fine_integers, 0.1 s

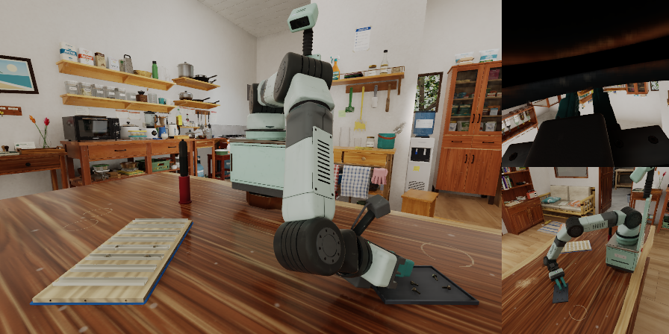R 275 414 32, -80 48 -36, -51 -86 0, 22. Camera 739 405 270, -82 -55 -16, -56 83 1
27510,41431,3219,-22853,6280,15642,2202

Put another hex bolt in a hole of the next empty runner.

27556,41356,3071,-22786,6385,15599,1149
